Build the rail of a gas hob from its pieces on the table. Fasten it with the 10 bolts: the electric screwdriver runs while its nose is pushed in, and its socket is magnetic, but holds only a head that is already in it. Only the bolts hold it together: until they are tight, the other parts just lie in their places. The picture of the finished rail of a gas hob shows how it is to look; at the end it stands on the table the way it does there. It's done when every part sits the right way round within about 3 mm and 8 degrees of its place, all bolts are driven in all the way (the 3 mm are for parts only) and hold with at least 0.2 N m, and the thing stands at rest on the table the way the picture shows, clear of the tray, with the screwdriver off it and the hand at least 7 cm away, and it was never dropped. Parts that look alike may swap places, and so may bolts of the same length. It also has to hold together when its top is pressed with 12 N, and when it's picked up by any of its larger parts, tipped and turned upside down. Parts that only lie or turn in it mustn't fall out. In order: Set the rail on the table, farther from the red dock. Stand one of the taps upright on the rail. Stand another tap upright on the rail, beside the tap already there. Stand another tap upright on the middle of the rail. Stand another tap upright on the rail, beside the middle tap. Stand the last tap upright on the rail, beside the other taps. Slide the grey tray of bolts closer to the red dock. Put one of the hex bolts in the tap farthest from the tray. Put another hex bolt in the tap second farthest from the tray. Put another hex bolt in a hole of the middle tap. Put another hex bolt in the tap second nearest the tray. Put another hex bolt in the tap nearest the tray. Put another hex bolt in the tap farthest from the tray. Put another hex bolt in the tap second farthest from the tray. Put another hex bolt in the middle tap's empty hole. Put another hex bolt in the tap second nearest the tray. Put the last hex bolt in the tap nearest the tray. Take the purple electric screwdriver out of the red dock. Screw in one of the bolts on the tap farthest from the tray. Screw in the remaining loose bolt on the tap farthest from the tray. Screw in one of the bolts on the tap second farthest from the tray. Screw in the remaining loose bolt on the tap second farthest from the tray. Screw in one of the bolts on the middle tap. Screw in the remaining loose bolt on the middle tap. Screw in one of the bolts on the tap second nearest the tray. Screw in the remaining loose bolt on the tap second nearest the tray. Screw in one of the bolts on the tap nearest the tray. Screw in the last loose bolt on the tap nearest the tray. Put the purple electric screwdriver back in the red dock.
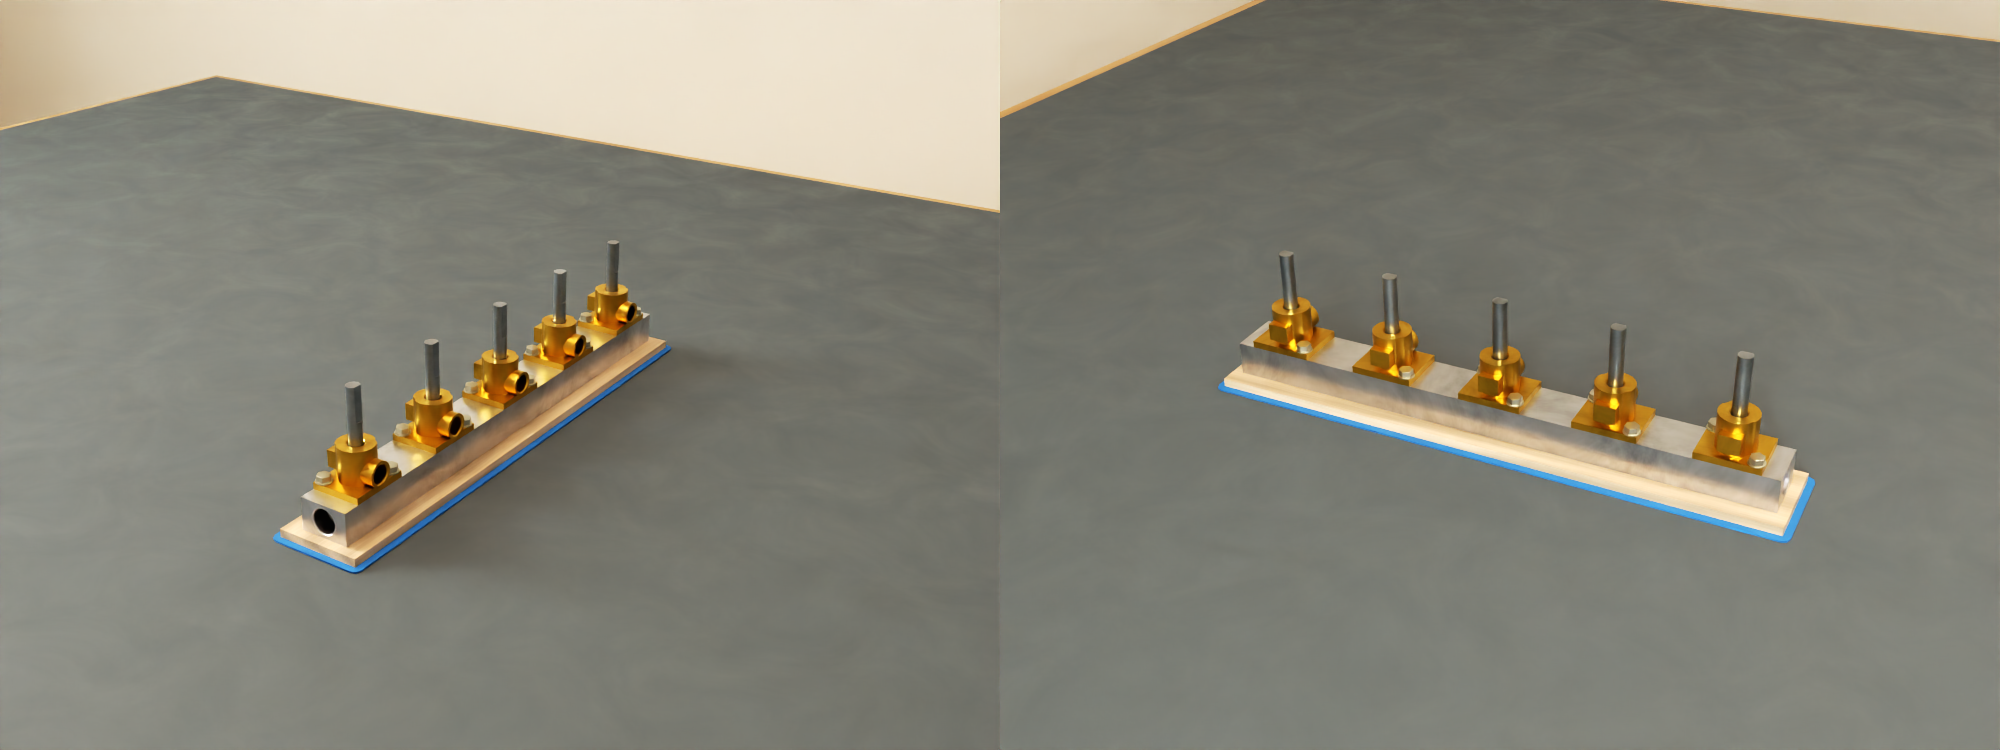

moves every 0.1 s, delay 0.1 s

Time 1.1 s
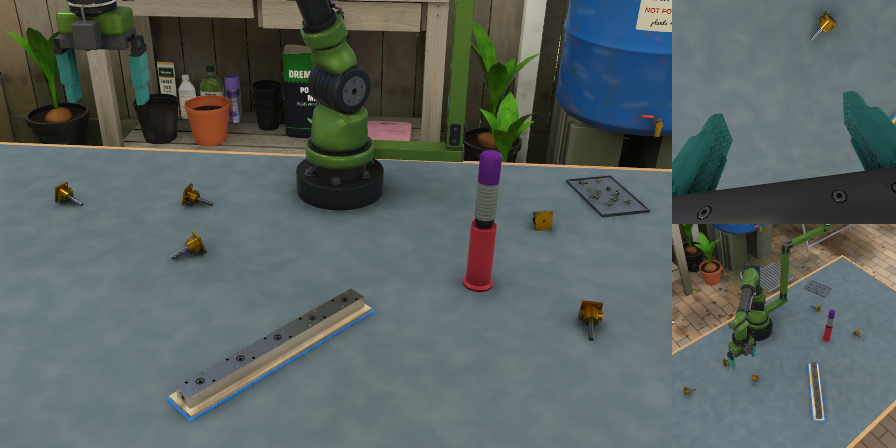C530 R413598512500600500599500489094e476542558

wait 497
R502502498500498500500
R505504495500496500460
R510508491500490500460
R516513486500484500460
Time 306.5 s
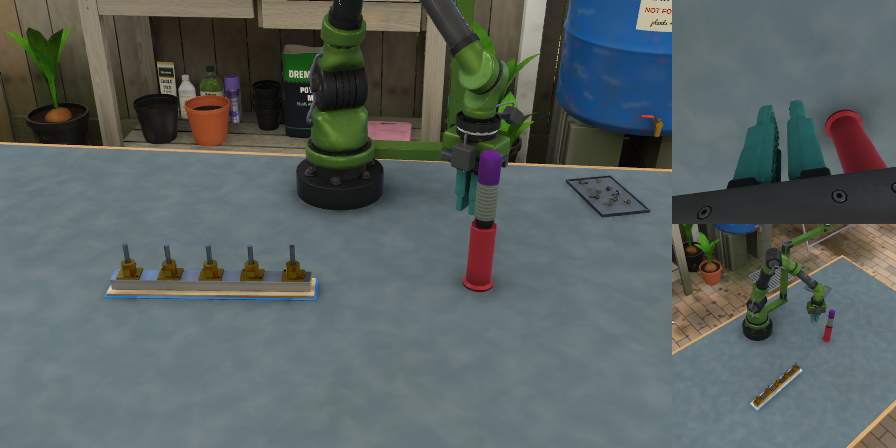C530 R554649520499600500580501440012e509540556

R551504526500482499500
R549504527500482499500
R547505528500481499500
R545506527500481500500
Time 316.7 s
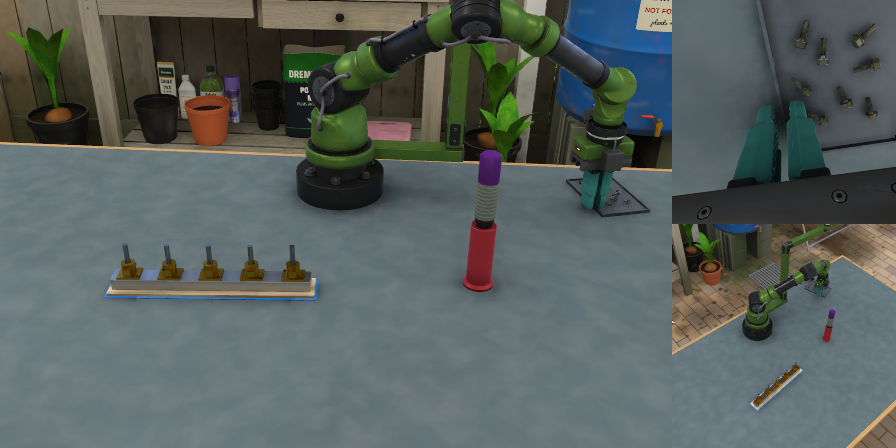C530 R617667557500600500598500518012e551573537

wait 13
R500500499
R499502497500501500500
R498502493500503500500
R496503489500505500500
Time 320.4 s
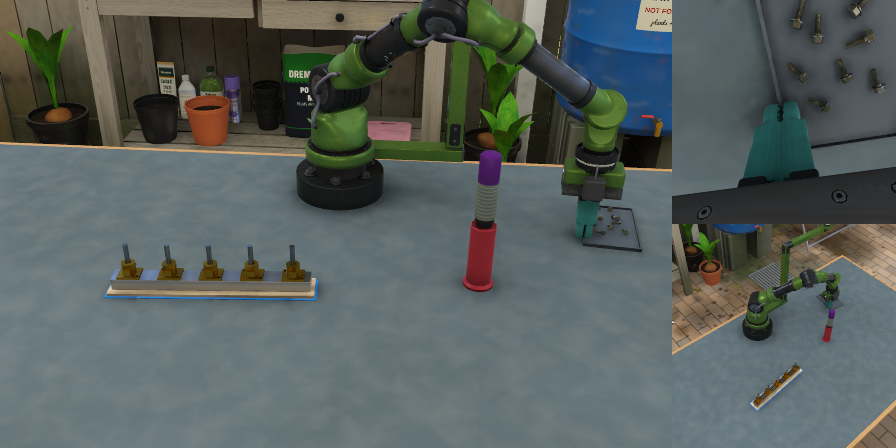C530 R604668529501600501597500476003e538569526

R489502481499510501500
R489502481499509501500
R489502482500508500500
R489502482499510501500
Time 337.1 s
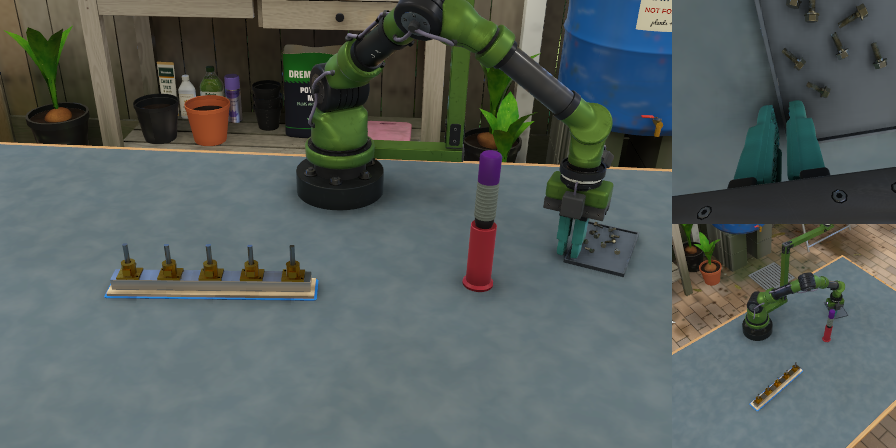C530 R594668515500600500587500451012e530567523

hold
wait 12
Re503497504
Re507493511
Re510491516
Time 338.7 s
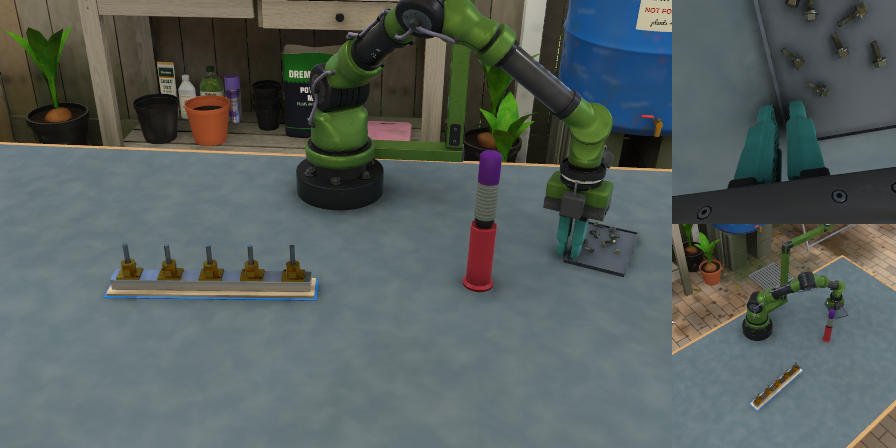C530 R594668515500600500587500451012e531566524

Re511491517
Re511492518
Re511493518
Re509495514
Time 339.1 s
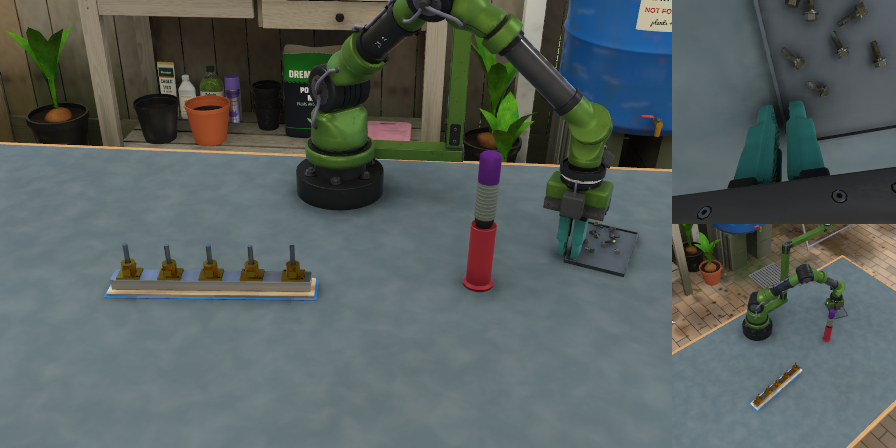C530 R594668515500600500587500451012e535562531

hold
hold
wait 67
R500500501
R500497501500499500500
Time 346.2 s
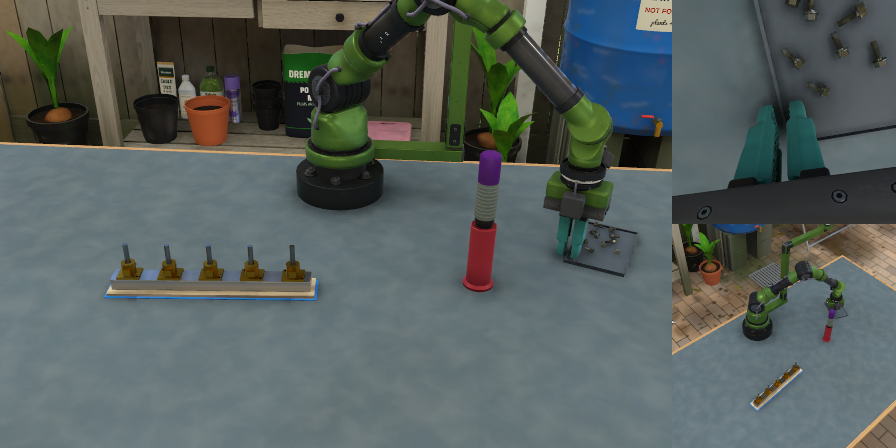C530 R594668515500600500587500451012e537561534

R500493500500496500500
R500490499500491499500
R501489499500484499500
R502488499499477499500
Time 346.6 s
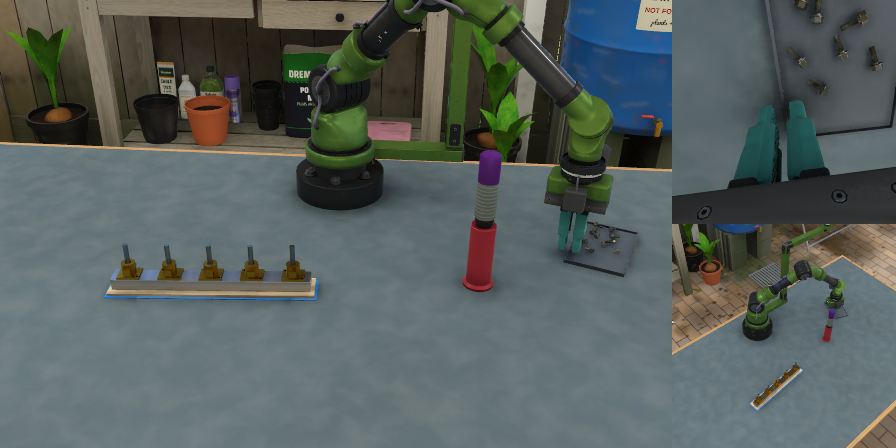C530 R594665515501600500592499460012e536560534

R504488499499472499503
R503490499499468500500
R503491499499466500500
R504491499499465499500
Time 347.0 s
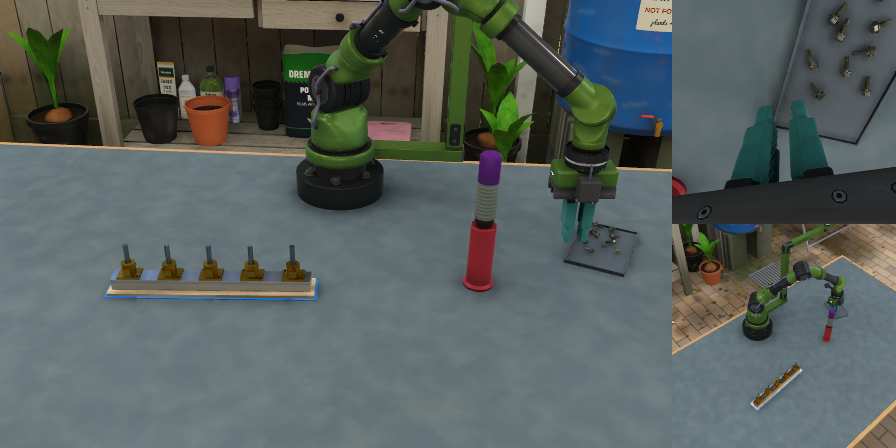C530 R596660515502600499600498502015e533559534

R505491499499465499500
R506492499499465499500
R507493499499465500500
R508494498499465500500
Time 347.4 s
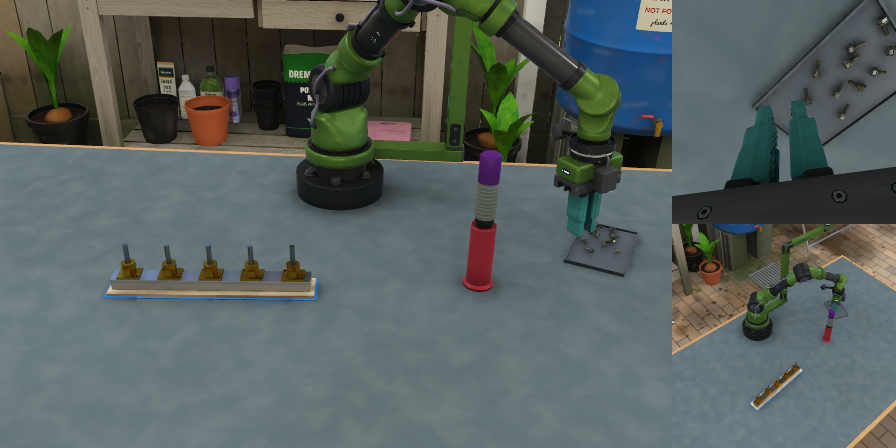C530 R598656514504600499585498552015e531559532

R508495499499465499500
R508495499498465499500e498506492
R509496499498465499500
R510498498498466499500
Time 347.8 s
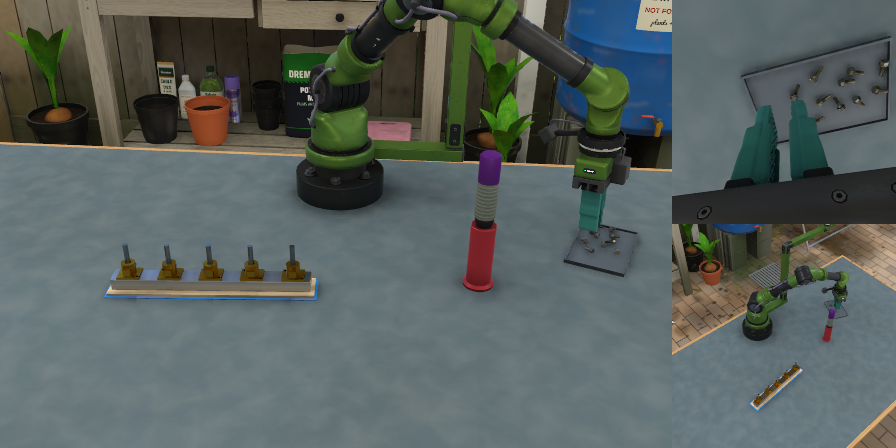C530 R601654514505600499548499588015e531561529

R510499498498466499500
R509500498498465500500
R509501498497465500500
R509504499497465499500
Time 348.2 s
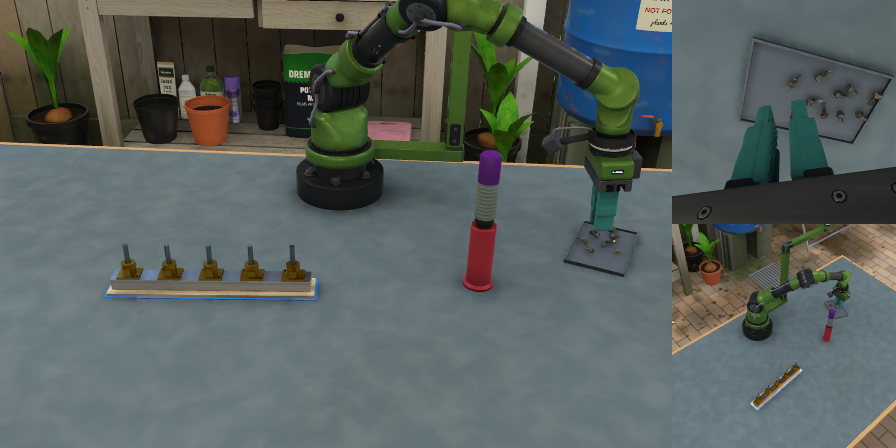C530 R606654513506600499498501600015e532564526

R508505499497465499500
R507505499497465499500
R507505500497465500500
R506507499497465500500e502511492
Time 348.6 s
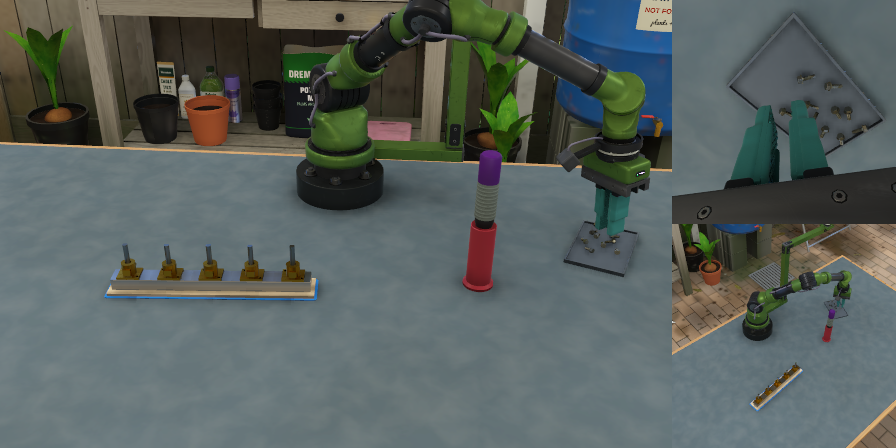C530 R609656513508600498448506585015e533568524

R506508500497465499500
R505510499497466499500
R505509499497469500500
R504509499497474500500
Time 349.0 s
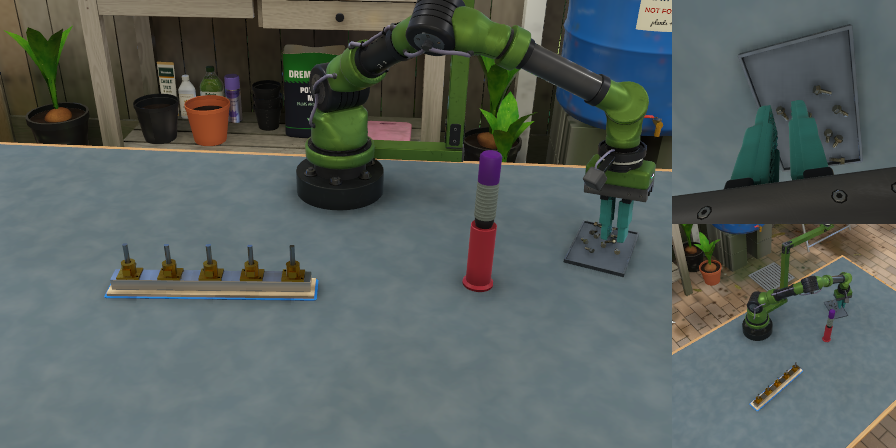C530 R611659512509600498413509549015e534572521

R503508499498480499500
R501507499499487500500
R500504499499493500500
hold
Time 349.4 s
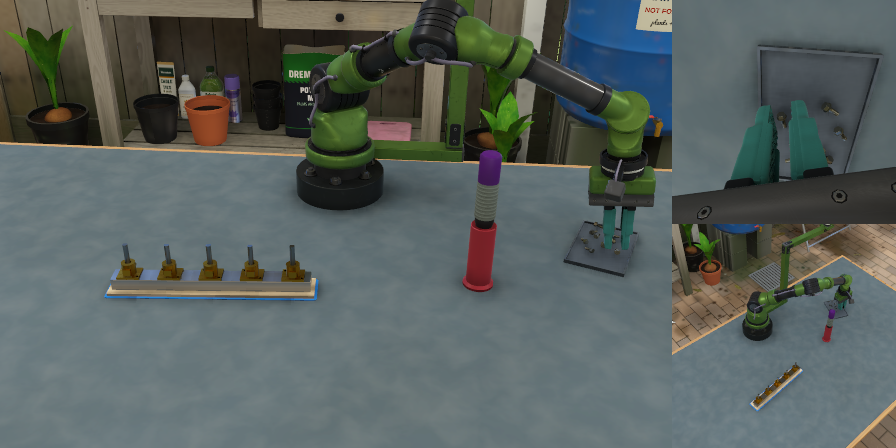C530 R612662512510599498404510524015e535575519

hold
R500500500500500500500
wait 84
R502502499
R503505498500501500500
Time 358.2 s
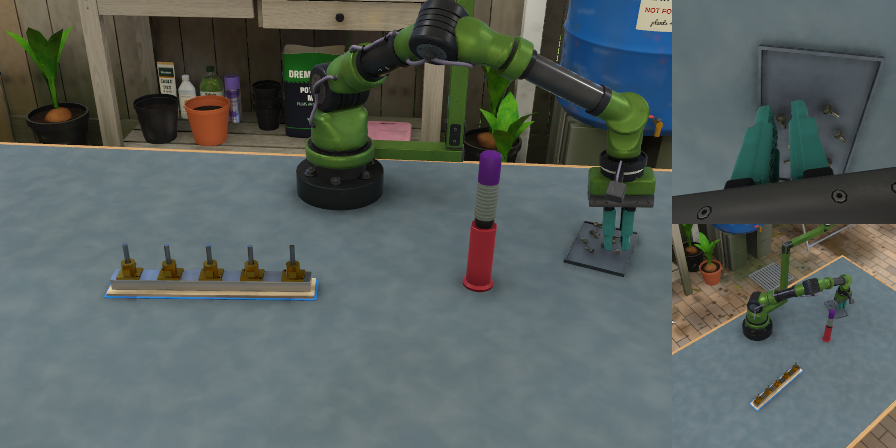C530 R612663512510599498403510523015e535575519

R502508498
R502509498
R502508498
R502505499
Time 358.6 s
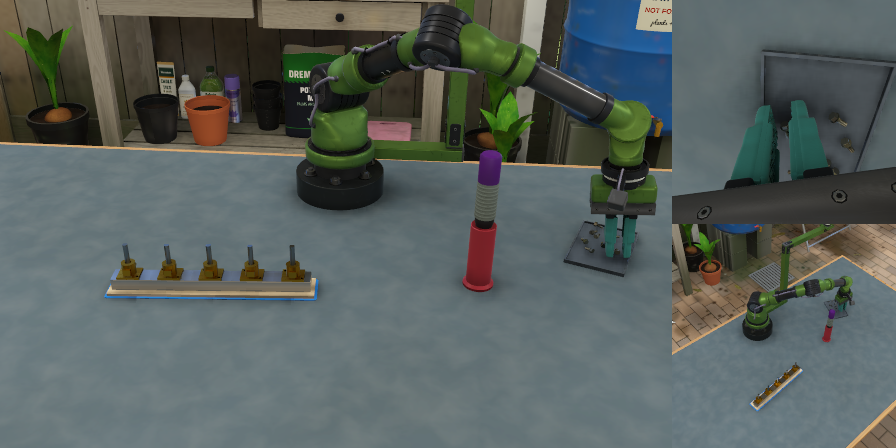C530 R613666511510599498403510524015e537577519

R501502500
hold
R500500500500500500485
hold
hold
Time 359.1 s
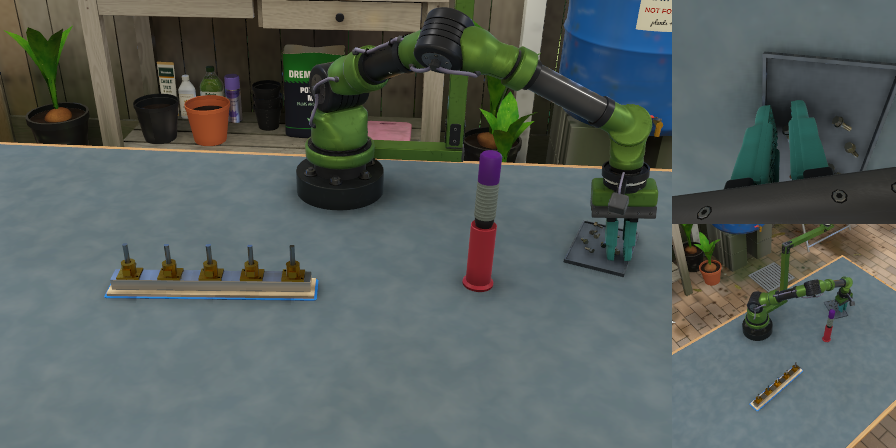C530 R614667511510599498403510524015e537578518

hold
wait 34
R499499500
R499496500
R497493497500501500500
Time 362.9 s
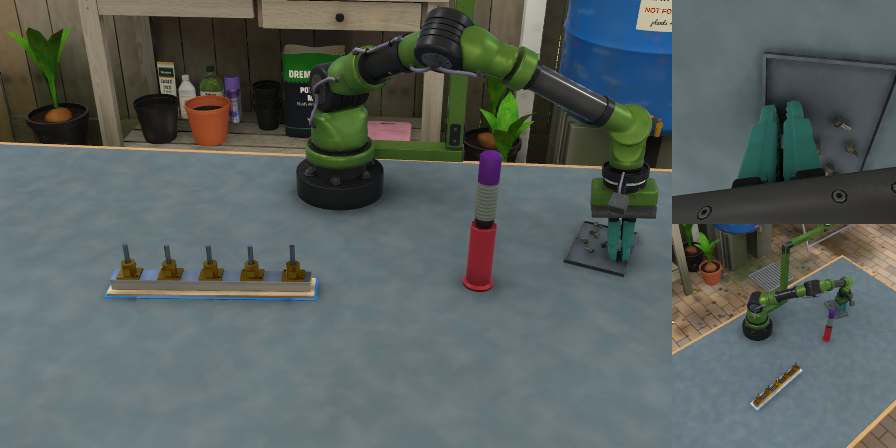C530 R614667511510599498403510524008e537578518

R494490493499502501500
R489488486498504502500
R484487479496507503500
R476487470495510504500e487490499
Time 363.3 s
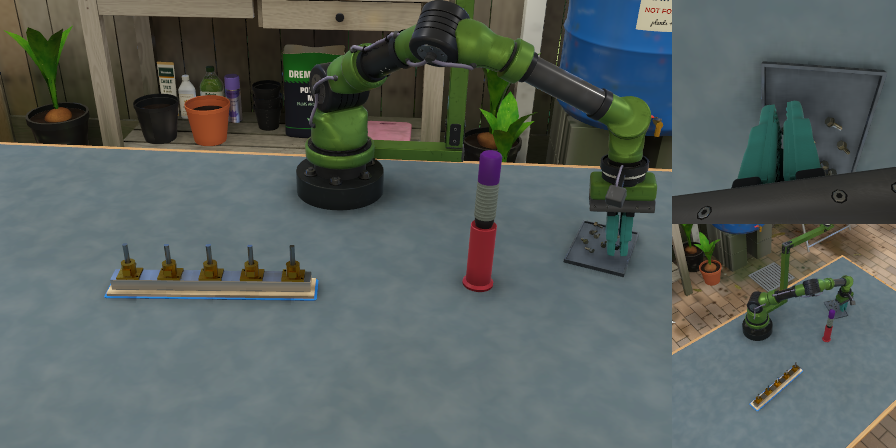C530 R611663508509600496404510527008e535575519

R469488463494513505500
R464489461493515506500
R463489462493515507500
R462491462493515508500
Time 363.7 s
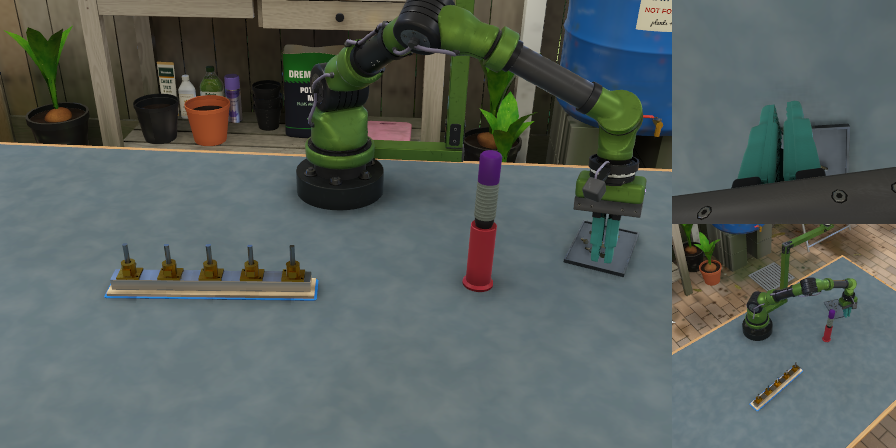C530 R599658493500599486410506543008e529570519

R460493462493516508500
R458494464493516508500
R455495466493516508500
R453496468493516508500
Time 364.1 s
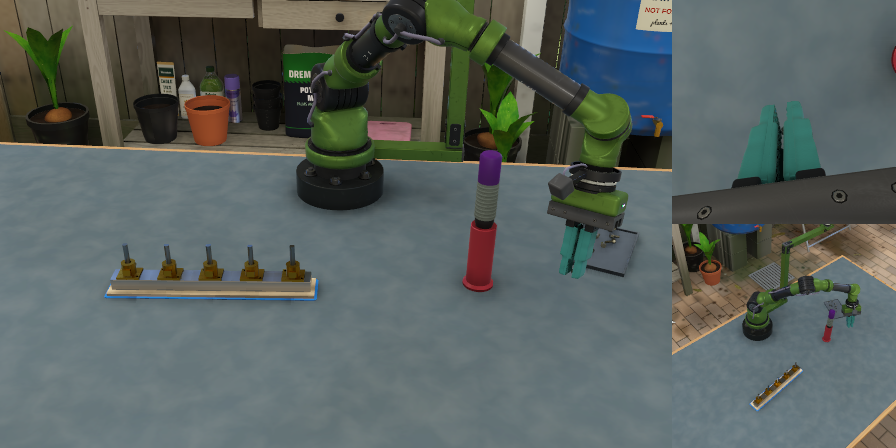C530 R581654477485596478422502562008e526567520

R451496471494515509500e490499497
R451495473494515509500
R450494474494516509500
R448493477495515509500
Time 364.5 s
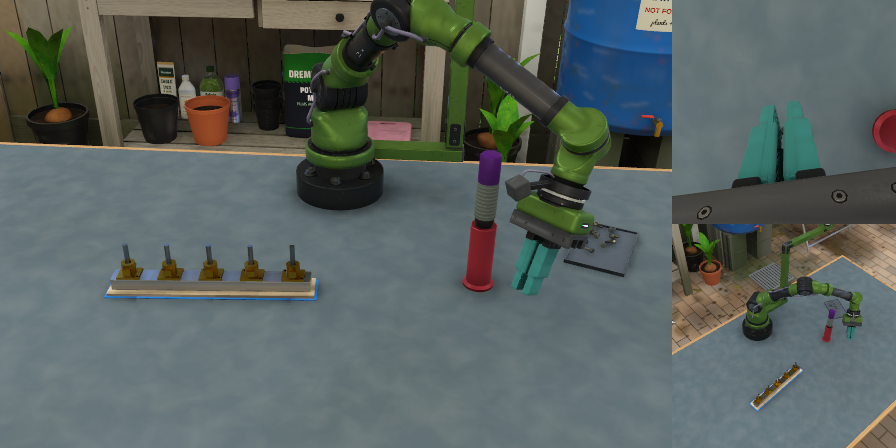C530 R560652464468591475439500579008e522566519

R445493480495515509500
R444495483495516510500
R445497487496515510500
R446498491496515510500
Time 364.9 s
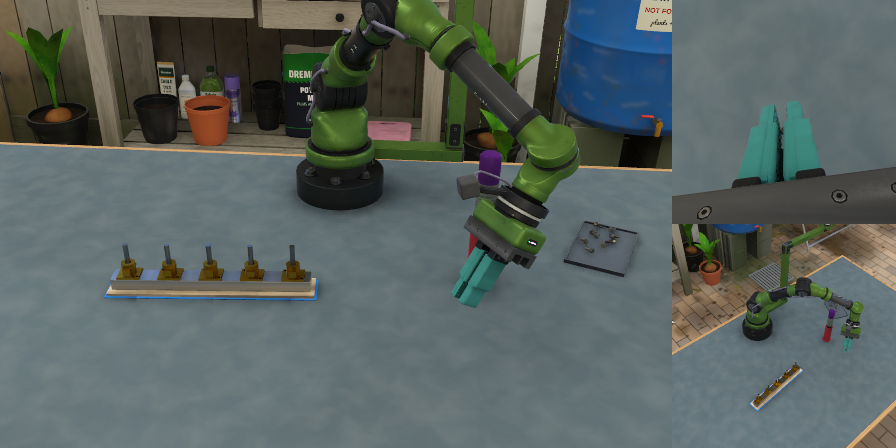C530 R537650455450584478459500591008e518566518

R446498494496515510500e490503494
R446497497497515510500
R444496499498515510500
R443496502498515510500
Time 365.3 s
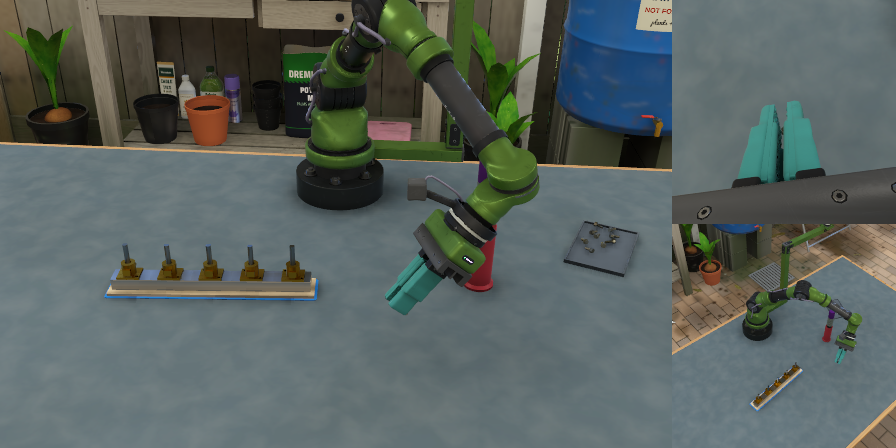C530 R514649452435574487480500598008e514567516

R442497506498515511500
R444498509499515511500
R445498510499515511500
R446499512499515511500e486508492
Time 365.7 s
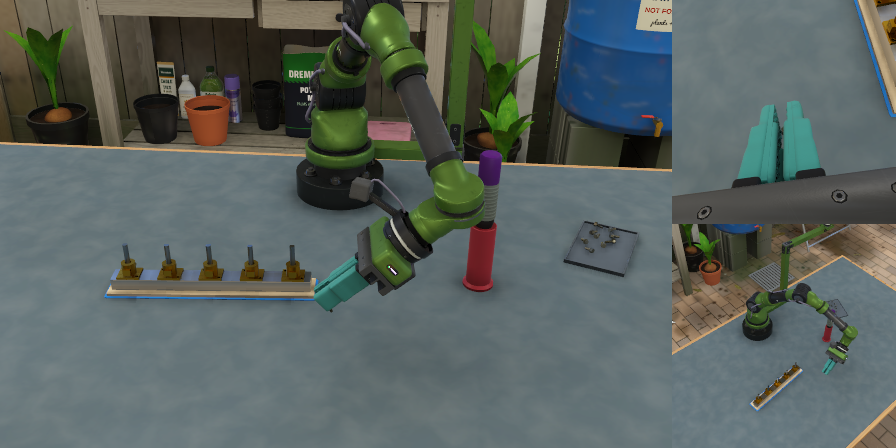C530 R489647454422563501503501600008e510568514

R448500514500514510500
R448501517501514510500
R449501519501514511500
R449501521502515511500
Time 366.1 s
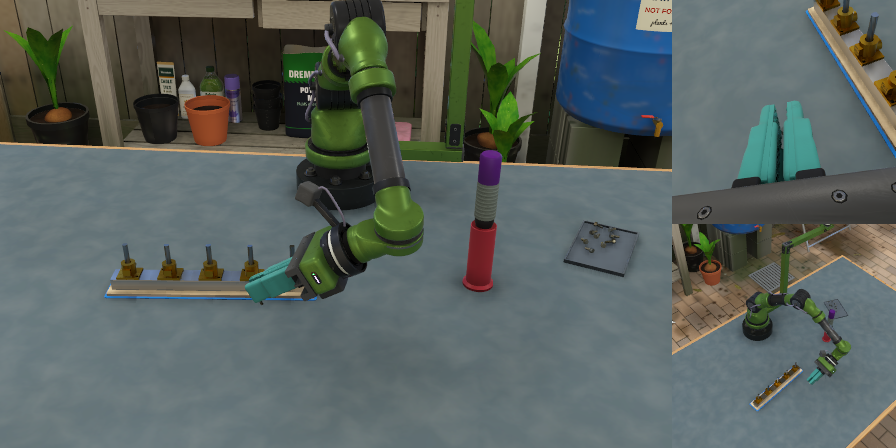C530 R466647461416551519524504597008e505571511

R451500523502515510500
R453501526502514510500
R455502529503513510500
R457503530504513509500e480513494
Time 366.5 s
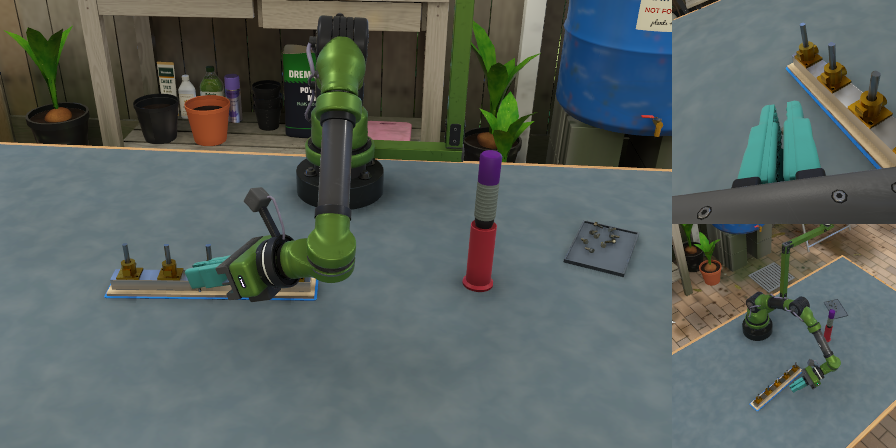C530 R444648471415536539544507590008e499577508

R459503530504513508500
R465503526504510506500
R472505522504508503500
R480507518504506501500
